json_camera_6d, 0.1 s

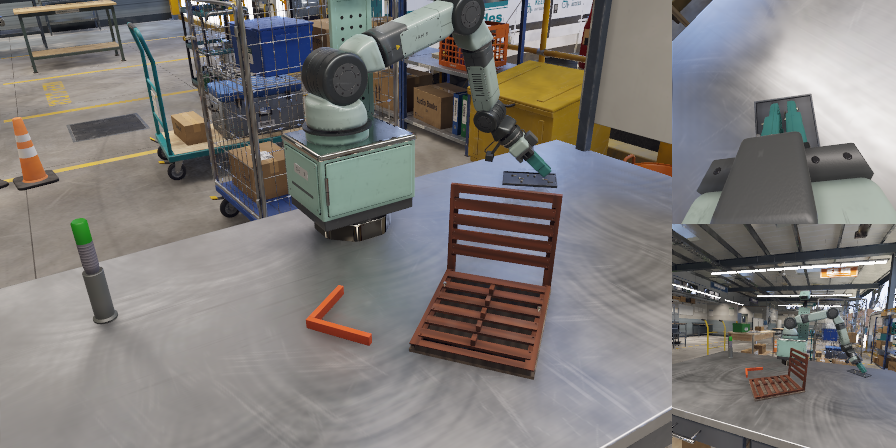R 594 -154 1634, 73 67 12, -25 44 -86, 11. Camera 656, -6 -89 -44
{"arm": {"position": [0.594, -0.154, 1.634], "rotation": [0.632, -0.601, -0.490, -0.254, 0.437, -0.863], "gripper": 0.011}}

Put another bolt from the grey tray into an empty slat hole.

{"arm": {"position": [0.593, -0.151, 1.637], "rotation": [0.569, -0.653, -0.500, -0.254, 0.438, -0.862], "gripper": 0.011}}
